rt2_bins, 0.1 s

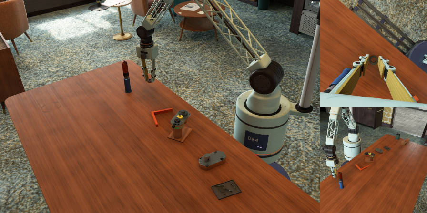R -122 -758 73, 0 0 -100, 8 100 0, 35. Base. Camera 1588 122 1161, -74 -36 -57, -39 92 -6

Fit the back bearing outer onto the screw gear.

0 128 128 144 128 128 128 255 128 128 128
